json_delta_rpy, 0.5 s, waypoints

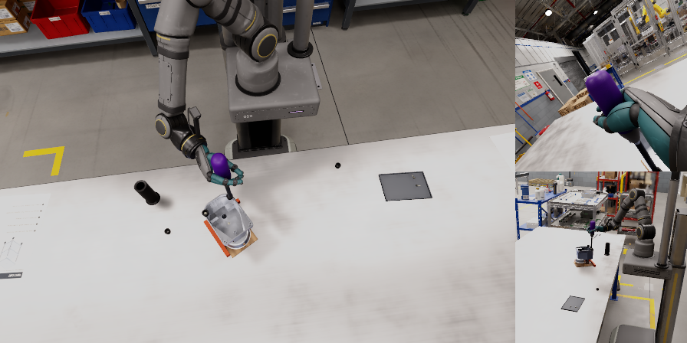R 447 -73 281, 21 96 -20, 98 -21 2, 0, tips 14 42 102, 18 66 105, 4 45 105. Base. Camera 754 -33 870, -46 0 -89, 9 100 -4

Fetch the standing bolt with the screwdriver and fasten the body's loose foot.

{"arm": {"position": {"x": -0.6, "y": 0.2, "z": 2.5}, "rotation": {"roll": 0.2, "pitch": 0.4, "yaw": 0.0}, "thumb": {"thumb_x": -1.5, "thumb_y": 5.4, "thumb_z": -1.8}, "index": {"index_x": -0.1, "index_y": -0.9, "index_z": 0.0}, "middle": {"middle_x": -0.1, "middle_y": -3.0, "middle_z": -1.7}}, "base": {"forward": 0.1, "left": -0.2, "turn_left": 0.0}}
